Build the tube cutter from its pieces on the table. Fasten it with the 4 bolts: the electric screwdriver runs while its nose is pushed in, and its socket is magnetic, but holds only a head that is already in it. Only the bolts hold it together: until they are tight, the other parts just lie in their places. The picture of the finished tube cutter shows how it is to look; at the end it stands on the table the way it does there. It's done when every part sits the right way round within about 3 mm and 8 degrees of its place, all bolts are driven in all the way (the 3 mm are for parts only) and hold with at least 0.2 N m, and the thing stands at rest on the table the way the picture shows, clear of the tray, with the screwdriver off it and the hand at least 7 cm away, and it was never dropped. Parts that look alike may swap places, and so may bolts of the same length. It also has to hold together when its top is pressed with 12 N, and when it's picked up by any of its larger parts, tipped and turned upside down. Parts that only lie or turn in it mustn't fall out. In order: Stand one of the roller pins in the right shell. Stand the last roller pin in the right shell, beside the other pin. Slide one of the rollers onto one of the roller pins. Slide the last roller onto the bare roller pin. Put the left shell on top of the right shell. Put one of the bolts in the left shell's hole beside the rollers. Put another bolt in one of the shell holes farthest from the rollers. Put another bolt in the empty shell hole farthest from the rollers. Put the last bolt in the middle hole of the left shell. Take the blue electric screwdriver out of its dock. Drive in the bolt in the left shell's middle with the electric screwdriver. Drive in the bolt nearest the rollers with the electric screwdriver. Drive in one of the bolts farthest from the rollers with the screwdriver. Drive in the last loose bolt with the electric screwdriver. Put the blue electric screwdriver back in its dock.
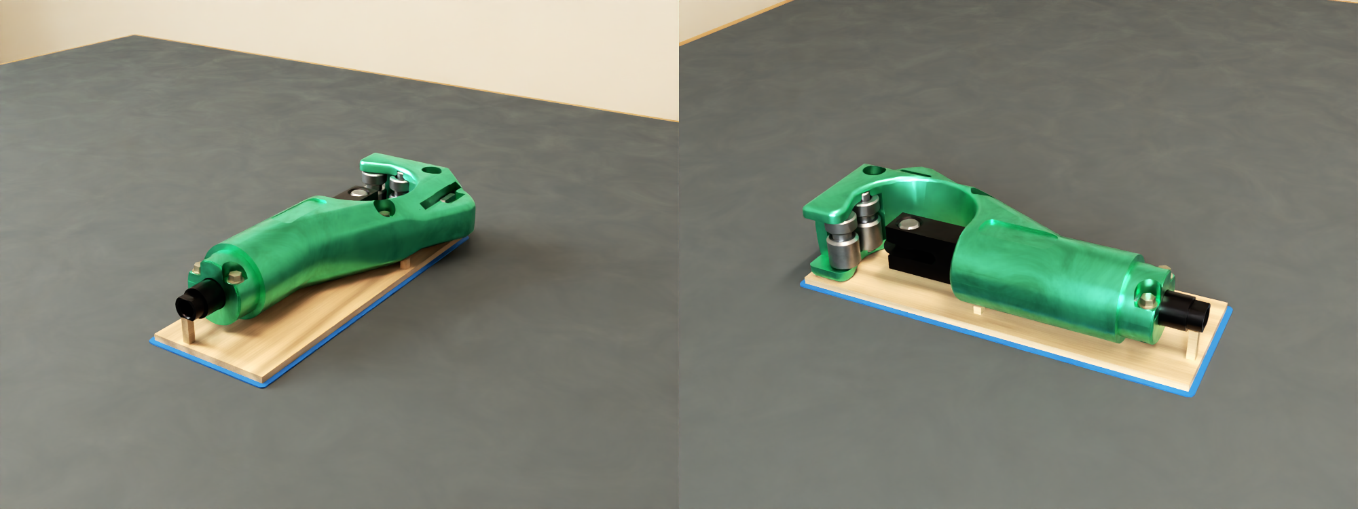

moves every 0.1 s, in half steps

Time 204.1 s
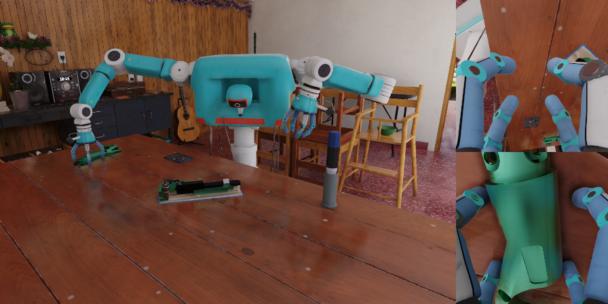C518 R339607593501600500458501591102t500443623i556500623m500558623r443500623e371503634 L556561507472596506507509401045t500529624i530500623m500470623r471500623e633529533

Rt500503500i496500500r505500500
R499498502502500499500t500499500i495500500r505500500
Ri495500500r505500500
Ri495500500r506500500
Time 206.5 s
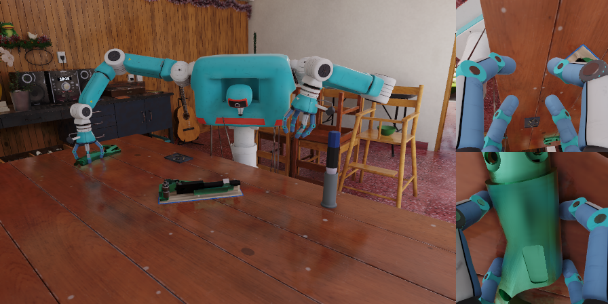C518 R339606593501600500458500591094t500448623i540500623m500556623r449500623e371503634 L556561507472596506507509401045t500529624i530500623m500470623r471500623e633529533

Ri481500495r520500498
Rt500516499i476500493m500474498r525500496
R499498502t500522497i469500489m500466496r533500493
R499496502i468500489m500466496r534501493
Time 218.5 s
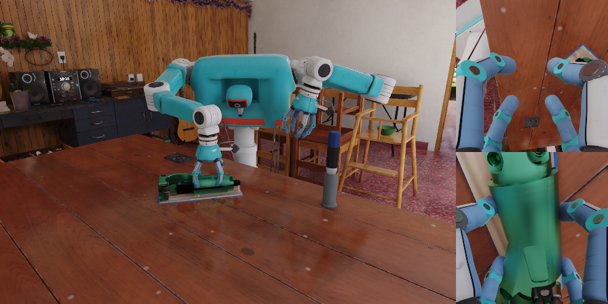C518 R483596493499600500430499428086t500453623i538500623m500552624r452500624e435533547 L556560507472596506507509401045t500529624i530500623m500470623r471500623e633529533

R500498500
R500500500
hold
hold
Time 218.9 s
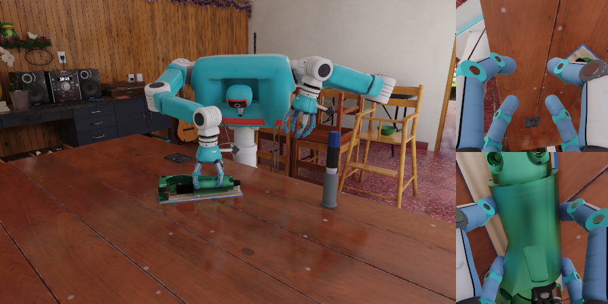C518 R483597493499600500430499428086t500453623i538500623m500552624r452500624e436533547 L556560507472596506507509401045t500529624i530500623m500470623r471500623e633529533

hold
hold
hold
hold
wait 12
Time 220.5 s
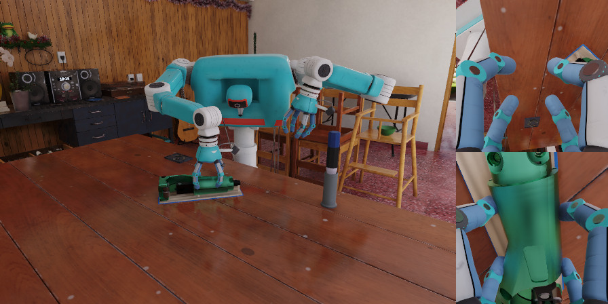C518 R483597493499600500430500428086t500453623i538500623m500552624r452500624e436533547 L556561507472596506507509401045t500529624i530500623m500470623r471500623e633529533

R500496500500500500500t500516499i474500493m500472497r529500495
Rt500498504i498500504m500492503r507500503
Rt500479502i523500503m500514501r483500502
Rt500475499i531500500m500521499r477500499
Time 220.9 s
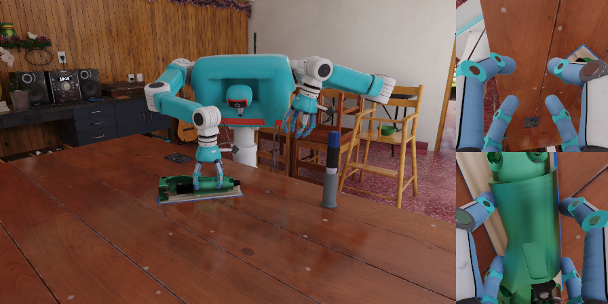C518 R482597493499600501430500428101t500444627i549500627m500558626r444500627e435533547 L556560507472596506507509401045t500529624i530500623m500470623r471500623e633529533

Rt500476495i533500495m500521496r474500495
Rt500488496i518500495m500510497r487500496
Rt500497499i508500498m500503499r496500499
hold
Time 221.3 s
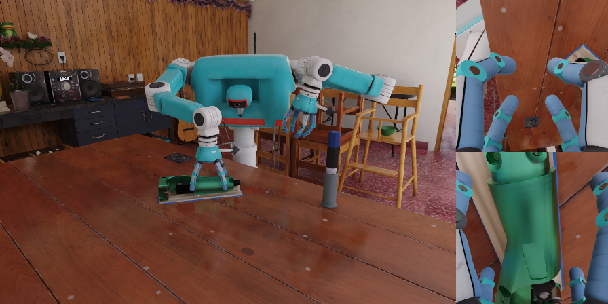C518 R482597493499600501430500428126t500426622i573500623m500573623r426500623e436533547 L556560507472596506507509401045t500529624i530500623m500470623r471500623e633529533

hold
Ri499500500
R501496504
hold
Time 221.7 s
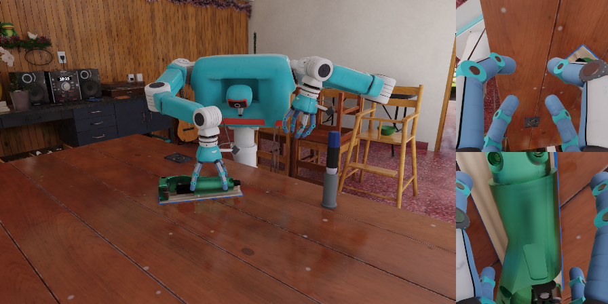C518 R483597493499600501430500428126t500427623i572500623m500573623r427500623e436533547 L556560507472596506507509401045t500529624i530500623m500470623r471500623e633529533

hold
hold
hold
hold
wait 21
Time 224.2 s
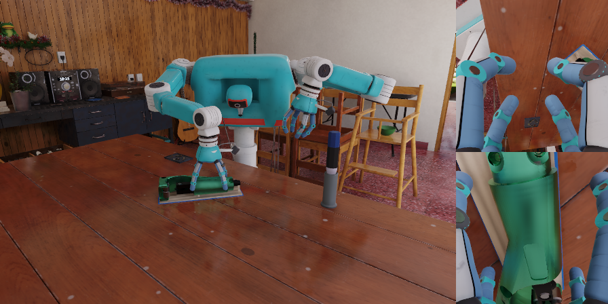C518 R483597493499600501430500428126t500427623i572500623m500573623r427500623e436533547 L556561507472596506507509401045t500529624i530500623m500470623r471500623e633529533

hold
hold
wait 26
R501492502
R501478502
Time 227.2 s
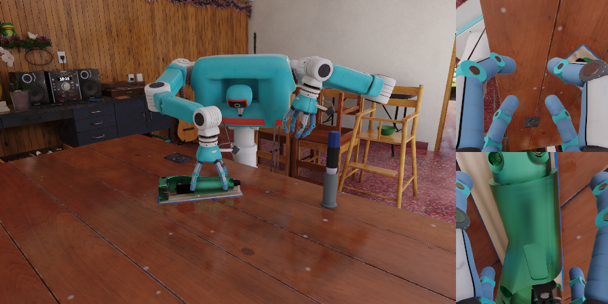C518 R483597493499600501430500428126t500427623i572500623m500573623r427500623e436533547 L556561507472596506507509401045t500529624i530500623m500470623r471500623e633529533

R499460502
R497444503
R499440502
R501450502
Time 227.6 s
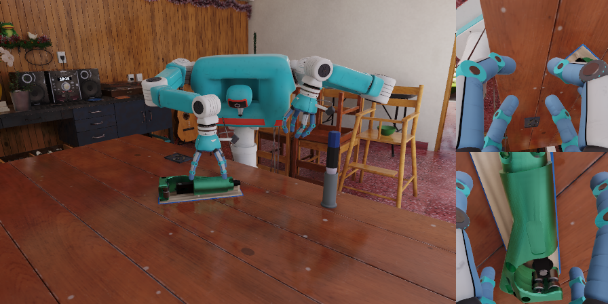C518 R482588493499600500430499428126t500427623i572500623m500573623r427500623e434528546 L556560507472596506507509401045t500529624i530500623m500470623r471500623e633529533

R501468502
hold
hold
R501496502
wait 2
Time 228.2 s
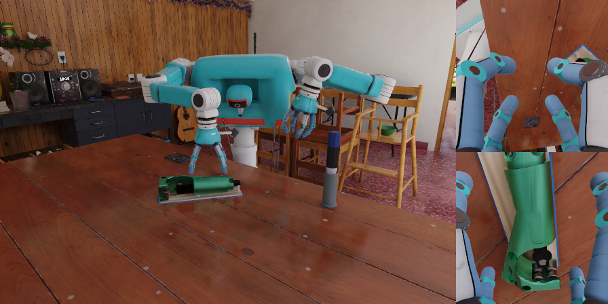C518 R482583493499600501430500428126t500427623i572500623m500573623r427500623e433526546 L556561507472596506507509401045t500529624i530500623m500470623r471500623e633529533

R497496503 L498496501 B500500494
R485496506500504500500 L489496497500504500500 B500500482
R468498512500508500500 L471496494500508500500 B500500466
R453498516500510500500 L454496493500510500500 B500499453
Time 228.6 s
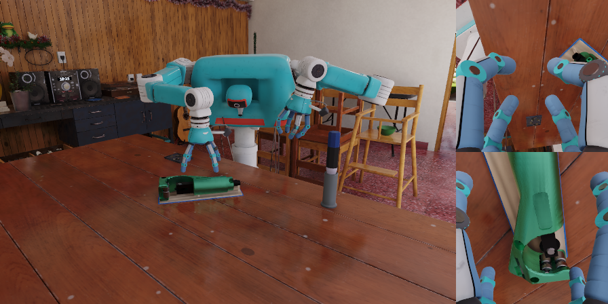C518 R473582497499600501425499434126t500427623i572500623m500573623r427500623e426526551 L548560504472596509499509400045t500529624i530500623m500470623r471500623e626530525

R449498519500510500500 L450498492500510500500 B500497444
R454498522500510500500 L455498495500510500500 B500496436
R463498523500508500500 L463498501498508501500 B500493433
R472496519500506500500 L470496505498506501500 B500490432
